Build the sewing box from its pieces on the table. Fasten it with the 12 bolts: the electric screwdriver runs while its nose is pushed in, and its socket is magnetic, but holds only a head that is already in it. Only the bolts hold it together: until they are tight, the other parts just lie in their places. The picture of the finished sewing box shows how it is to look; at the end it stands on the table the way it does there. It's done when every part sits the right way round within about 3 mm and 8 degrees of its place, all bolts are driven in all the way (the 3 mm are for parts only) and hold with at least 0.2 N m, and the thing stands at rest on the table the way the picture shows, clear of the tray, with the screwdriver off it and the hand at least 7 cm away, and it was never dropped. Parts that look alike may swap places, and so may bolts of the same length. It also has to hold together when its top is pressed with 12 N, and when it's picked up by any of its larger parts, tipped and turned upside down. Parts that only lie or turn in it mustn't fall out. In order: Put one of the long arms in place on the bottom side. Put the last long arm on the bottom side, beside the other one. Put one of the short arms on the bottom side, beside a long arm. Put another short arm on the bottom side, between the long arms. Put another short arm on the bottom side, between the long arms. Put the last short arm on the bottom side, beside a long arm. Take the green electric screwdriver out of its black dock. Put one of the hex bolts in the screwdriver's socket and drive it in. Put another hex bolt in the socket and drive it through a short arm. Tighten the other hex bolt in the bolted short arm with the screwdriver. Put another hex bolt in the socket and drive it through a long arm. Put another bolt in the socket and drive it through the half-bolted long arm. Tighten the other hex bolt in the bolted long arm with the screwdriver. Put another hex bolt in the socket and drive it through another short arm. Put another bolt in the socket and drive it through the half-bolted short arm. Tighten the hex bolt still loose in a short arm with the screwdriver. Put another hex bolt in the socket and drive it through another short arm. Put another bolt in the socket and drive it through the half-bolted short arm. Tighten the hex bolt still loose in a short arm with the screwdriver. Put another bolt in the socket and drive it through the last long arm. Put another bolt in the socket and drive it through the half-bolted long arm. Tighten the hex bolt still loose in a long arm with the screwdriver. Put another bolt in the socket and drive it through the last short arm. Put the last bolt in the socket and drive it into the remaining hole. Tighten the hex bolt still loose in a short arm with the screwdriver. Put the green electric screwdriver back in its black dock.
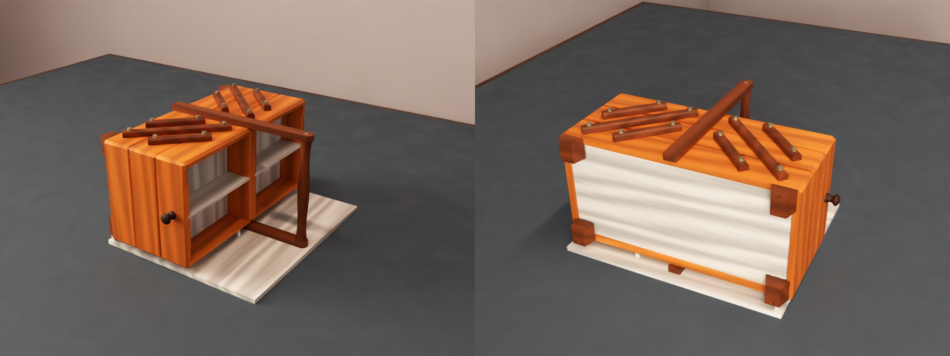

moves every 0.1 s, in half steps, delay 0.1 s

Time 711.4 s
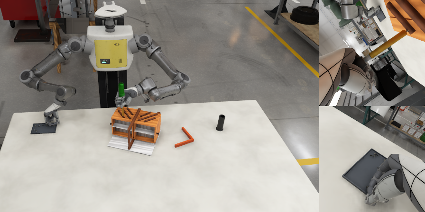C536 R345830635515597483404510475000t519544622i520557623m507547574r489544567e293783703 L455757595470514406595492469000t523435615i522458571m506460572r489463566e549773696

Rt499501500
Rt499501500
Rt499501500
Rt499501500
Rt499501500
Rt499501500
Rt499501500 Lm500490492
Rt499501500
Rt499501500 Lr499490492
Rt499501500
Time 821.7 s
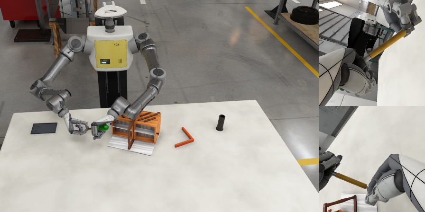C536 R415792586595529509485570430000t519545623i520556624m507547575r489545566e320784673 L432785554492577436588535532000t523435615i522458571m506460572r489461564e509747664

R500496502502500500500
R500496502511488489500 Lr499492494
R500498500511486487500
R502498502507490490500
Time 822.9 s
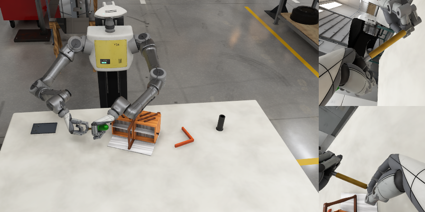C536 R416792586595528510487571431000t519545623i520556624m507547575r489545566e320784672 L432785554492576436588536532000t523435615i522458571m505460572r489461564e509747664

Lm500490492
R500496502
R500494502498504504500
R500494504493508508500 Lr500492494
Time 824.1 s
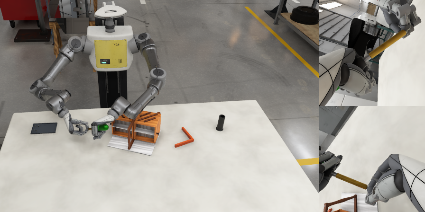C536 R416792586596523515492574433000t519545623i520556624m507547575r489545566e321782671 L432785554492576436588536532000t523435615i522458571m506460572r490461564e509747664

R502496502500498500500 Lr499492494
R502496504493506508500 Lm500490492
R501498508491510511500
R499500510491510511500
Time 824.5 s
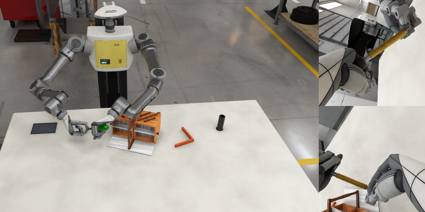C536 R415792586596524515492574433000t519545623i520556624m507547575r489545566e320782671 L432785554492576436588536532000t523435615i522458571m506460572r490461564e509747664

R497502508494506506500
R497502508
hold
R500498504
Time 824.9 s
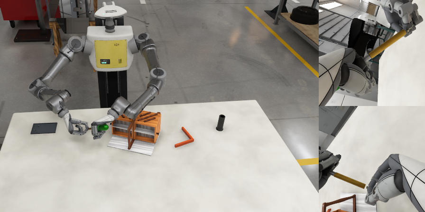C536 R415793587596528510487571431000t519545623i520556624m507547575r489545566e318783673 L432785554492576436588536532000t523435615i522458571m506460572r490461564e509747664

hold
hold
Lm499490492
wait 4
Lr498493494
Lm500490492
Li500492490
hold
hold
Lr500492493
Rt501503499
Rt501503499 Lm501490492
Rt501503499
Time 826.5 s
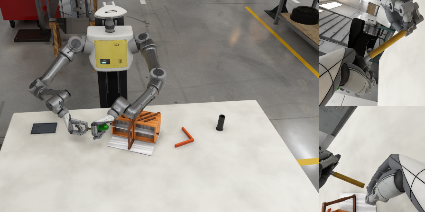C536 R414793587596528510487571431000t519545623i520556624m507547575r489545566e318783673 L432785554492576436588536532000t523435615i521458571m506460572r490461564e509747664

Rt501503499
Rt501503499
Rt501503499 Li501493490
Rt501503499
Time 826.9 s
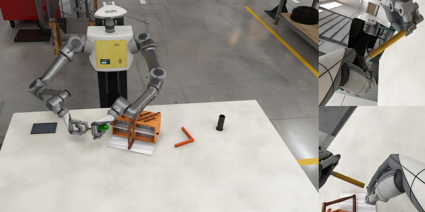C536 R414793587596528510487571431000t519545623i520556624m507547575r489545566e318783673 L432785554492576436588536532000t523435615i521458571m506460572r490461564e509747664

R502498502505498492500t501503499
R500500500511492483500t501503499
R500502500516490477500t501503499 Lr499492494
R502500500516490477500t501503499 Lm500490492
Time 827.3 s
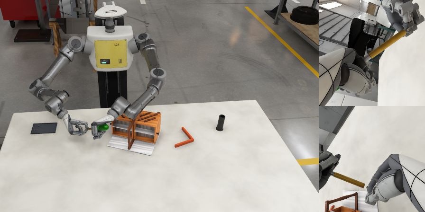C536 R415793587597519515496576435000t519545623i520556624m507547575r489545566e319784673 L432785554492576436588536532000t523435615i522458571m506460572r490461564e509747664

R504498502511494485500t501503499
R502496502t501503499
Rt501503499
Rt501503499
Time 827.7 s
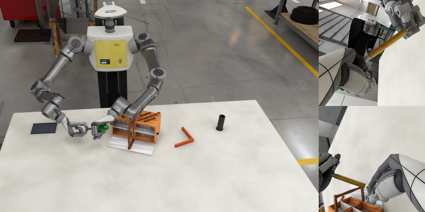C536 R415792588598508519505580440000t519545623i520556624m507547575r489545566e321785672 L432785554492576436588536532000t523435615i522458571m506460572r490461564e509747664

Rt501503499
Rt501503499 Lm499490492
Rt501503499
Rt501503499
Rt501503499
Rt501503499
Rt501503499
Rt501503499
Rt501503499 Lm500490492
Rt501503499
Rt501503499
Rt501503499
Rt501503499 Lm501490492
Rt501503499
Rt501503499
Rt501503499
Rt501503499
R504496502t501503499
Rt501503499
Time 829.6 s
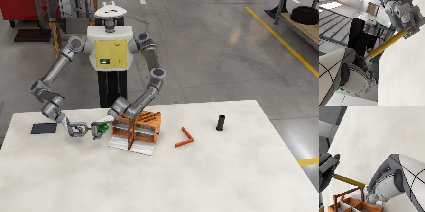C536 R415792588598508519505580440000t519545623i520556624m507547575r489545566e321785672 L432785554492576436588536532000t523435615i522458571m506460572r489461564e509747664

R504496500t501503499
R504496500t501503499
Rt501503499 Lm500490492
R502496502t501503499
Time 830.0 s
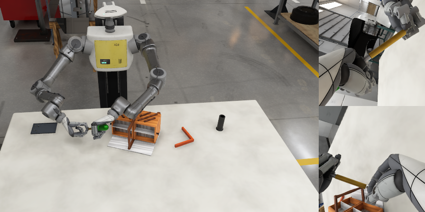C536 R416792587598508519505580440000t519545623i520556624m507547575r489545566e321784672 L432785554492576436588536532000t523435615i522458571m506460572r489461564e509747664

R502494502t501503499
R502496500504494496500t501503499
R504498500509490491500t501503499
R502498502502498496500t501503499 Lm499490493
R500494504491510509500t502503499
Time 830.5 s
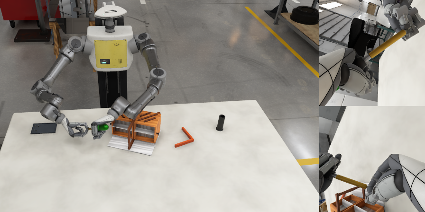C536 R416791587597504524511582443000t519545623i520556624m507547575r489545566e323784671 L432785554492576436588536532000t523435615i522458571m506460572r489461564e509747664

R498492506487514515500t501503499
R500494504489510511500t501503499 Lm500490492
R502498500496504504500t501503499
R504500498502498496500t501503499
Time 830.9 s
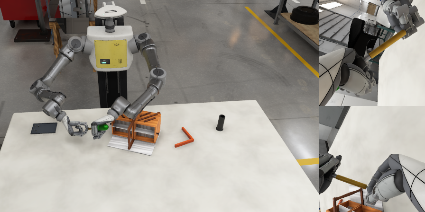C536 R415791587598513515499577437000t519545623i520556624m507547575r489545566e320784672 L432785554492576436588536532000t523435615i522458571m506460572r489461564e509747664

R504500500505494492500t501503499 Li501492490
R504498502504494494500t502503499
R504498504504496496500t502503499
Rt502503499
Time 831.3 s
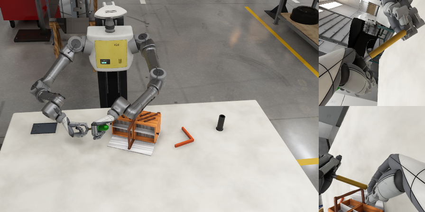C536 R416791587598508519505580440000t519545623i520556624m507547575r489545566e322784671 L432785554492576436588536532000t523435615i522458571m506460572r489461564e509747664

R502496506t502503499
Rt502503499
R502496506t501503499
R502494506t501503499
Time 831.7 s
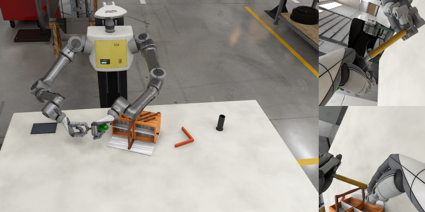C536 R416791587598508519505580440000t519545623i520556624m507547575r489545566e321784672 L432785554492576436588536532000t523435615i522458571m506460572r489461565e509747664

R500496504502496498500t501503499i500497499
R500496500504494494500t501503499
R500498498509490491500t501503498 Lm501490492
R500500498511488489500t501503498
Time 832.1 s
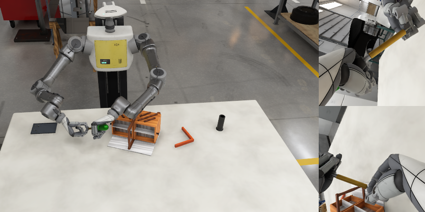C536 R416791587597505523510581442000t519546623i520556624m507547575r489545566e323784670 L432785554492576436588536532000t523435615i522458571m506460572r489461565e509747664

R502498500504494494500t501503498
R502496502496504506500t501503498
R502496506487514513500e482492507 Lm500490492
R501494508483520519500t501503499
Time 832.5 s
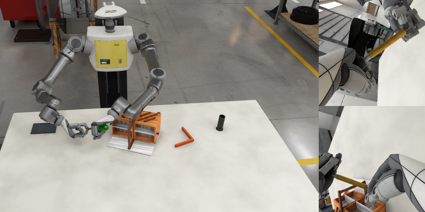C536 R416791587597504524511582444000t519545623i520556624m507547575r489545566e322783671 L432785554492576436588536532000t523435615i522458571m506460572r489461565e509747664

R502494506483518519500t501504499
R502494504487514513500t501504499
R504496502496504504500
R502500502504496494500 Lr500493493
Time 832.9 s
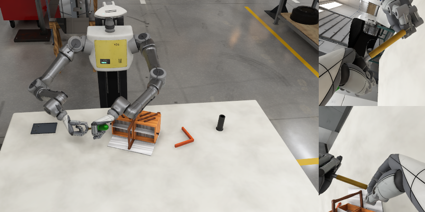C536 R416791586598517512495576435000t519545623i520556624m507547575r489545566e318782673 L432785554492576436588536532000t523435615i522458571m506460572r489461565e509747664

R500502502509490491500
R500502506509488491500
R497502508507492492500 Lm499490492
R495502508t501503498
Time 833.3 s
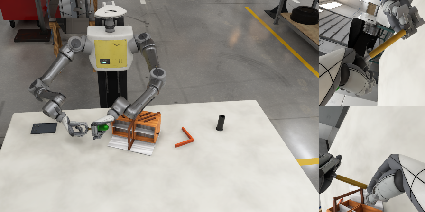C536 R416792587598509519504579439000t519545623i520556624m507547575r489545566e320783672 L432785554492576436588536532000t523435615i522458571m506460572r490461564e509747664

Rt501503498
R500498504t501503498
R502498504
hold
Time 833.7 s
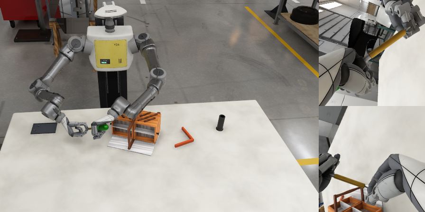C536 R415792588598508520505580440000t519545623i520556624m507547575r489545566e319783672 L432785554492576436588536532000t523435615i522458571m506460572r490461564e509747664

Rt501503499 Lr499492494
Rt501503499
Rt501503499
Rt501503499
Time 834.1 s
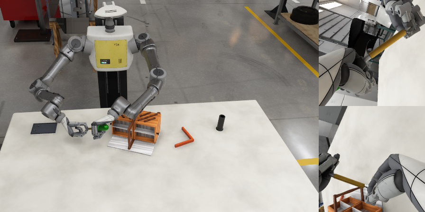C536 R415792588598508520505580440000t519545623i520556624m507547575r489545566e319783672 L432785554492576436588536532000t523435615i522458571m506460572r490461564e509747664

Rt501503499 Lm500490492
hold
Ri501497498
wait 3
Lm501490491
Lr499493493
hold
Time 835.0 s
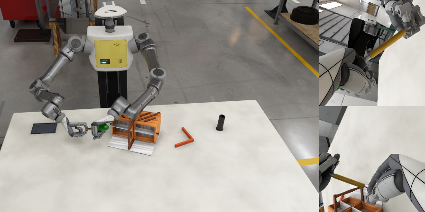C536 R415792588598508520505580440000t519545623i520556624m507547575r489545566e319783672 L432785554492576436588536532000t523435615i522458571m506460572r490461564e509747664

hold
Lm500490492
hold
hold
Lr499492494
hold
hold
hold
Lm499490492
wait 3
Lm500490492
R502498502
Rt500501500i500499500
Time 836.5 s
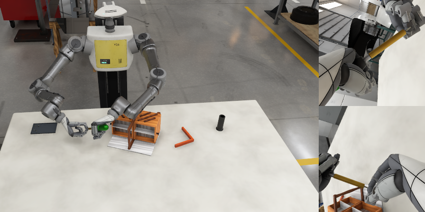C536 R415792588598508520505580440000t519545623i520556624m507547575r489545566e319783672 L432785554492576436588536532000t523435615i522458571m506460572r489461564e509747664

R502498504t500499500i500501500 L504494502
R498502506 L508490499
R495504510i500500499 L512486495
R489506513500502502500t499497500i499503500m500500503r500499503 L518480495498500498500
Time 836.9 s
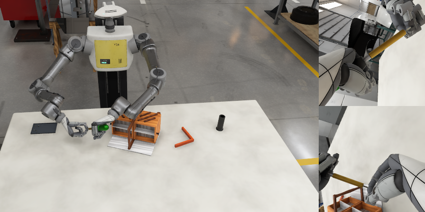C536 R414793588598508520505580440000t519544623i520557624m507547575r489545566e319783673 L433784553492576436588536532000t523435615i522458571m506460572r489461564e508748664

R481508517498504506500t499494500i499506500m500500504r500499504 L526474502496502496500
R462510528497510514500m500500502r500499504 L537464522492506493500
R443510538495516522500m499500502 L547458547487510489500i500493490
R431514546492520528500m499500502 L558452562481514485500
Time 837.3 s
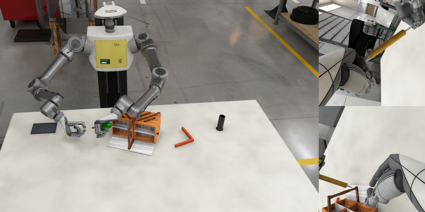C536 R405797593598519512492578438000t518539623i519563624m507547578r489543570e310783680 L441777556494572431591533526000t523435615i522458571m506460572r489461564e519743666

R424518551494520532500t500499499r500500501 L564448570479516483500
R422520551496522534500 L568446571479518483500m501490492
R423522549498522534500 L570448569479518485500
R423522545500522534500 L568452569479518485500
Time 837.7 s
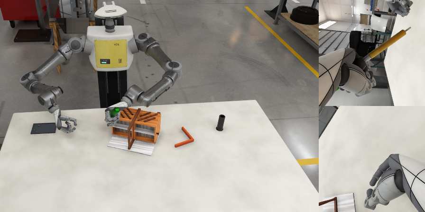C536 R387803602590543495463570439001t518538622i519563624m506547580r489543571e296778693 L455765570493560420597524509000t523435615i522458571m506460572r489461564e540738677

R423520543500524534500 L568456569479516485500
R423520547502524534500 L570462569477518486500m500490492
R425520549504522534500 L570468569475518486500
R425520549506522534500 L572474571475518488500
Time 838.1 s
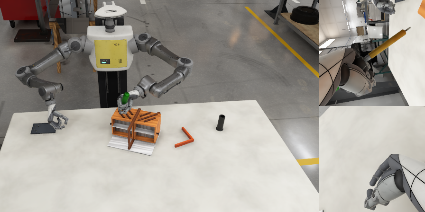C536 R370808610577562482440559447001t518538622i519563624m506547580r489543571e288772703 L468757582489547413599514495000t523435615i522458571m506460572r489461564e556743692

R425522549506522532500 L574478571473518488500
R425524547508524533500 L576480571473518488500
R425524545510524535500e485472513 L574480571473520490500i501493490
R423524545512524535500 L572492569472520492500
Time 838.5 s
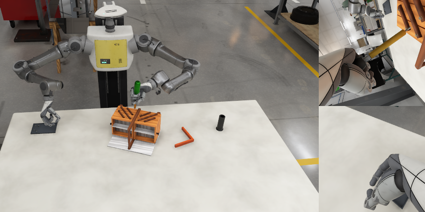C536 R352814620555579473419544462001t518538622i519563624m506547580r489543571e283766709 L483750598480530407598502480000t523435615i522458571m506460572r489461564e567755710

R423522545514524533500 L570504565472516492500e515584577
R423522545516524533500 L553516550478512495500
R423524543516522531500 L532522530488508497500m499490492
R425524537516522529500 L513518513
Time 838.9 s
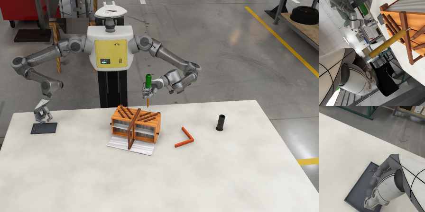C536 R331820631527593474404523482001t518538622i519563624m506547580r489543571e280762712 L495751610470513406595493468000t523435615i522458571m506460572r489461564e569770724

R434524532516520527500 L502510504498500500500
R454518523511514519500 L500502502
R477510515507508511500 L502500502502500500500
R489502507
